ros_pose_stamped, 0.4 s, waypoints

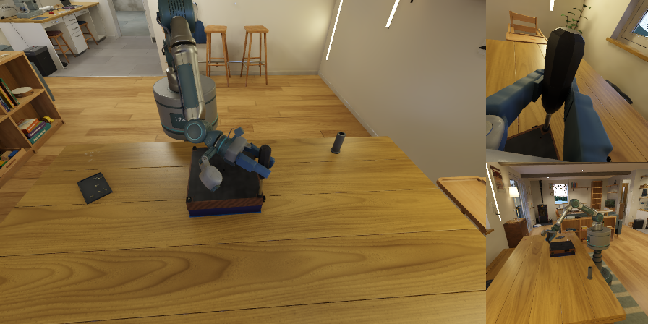R 743 344 992, 47 83 -30, 86 -50 -2, 31. Base. Camera 1224 226 1467, -74 7 -67, 7 100 2
pose: {position: {x: 0.7426, y: 0.3435, z: 0.9918}, orientation: {x: -0.702, y: -0.395, z: -0.509, w: 0.304}}
gripper: {position: 0.0311}
base: {forward: 0.0000, left: 0.0000, turn_left: 0.000}

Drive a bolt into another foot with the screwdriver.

pose: {position: {x: 0.7415, y: 0.3433, z: 0.9883}, orientation: {x: -0.703, y: -0.395, z: -0.509, w: 0.302}}
gripper: {position: 0.0004}
base: {forward: -0.0001, left: -0.0001, turn_left: 0.000}
